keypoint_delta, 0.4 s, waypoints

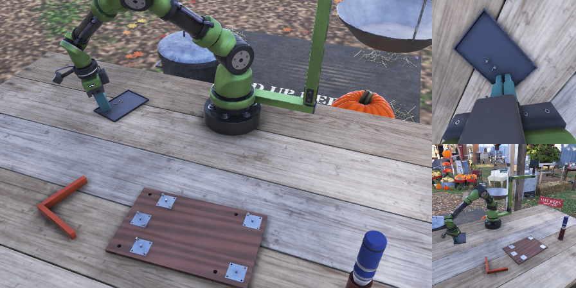R -351 725 1069, 20 98 7, 31 0 -95, 7. Camera 1502, -1 64 77, 100 1 0

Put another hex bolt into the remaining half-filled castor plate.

R501492499497499504501499496
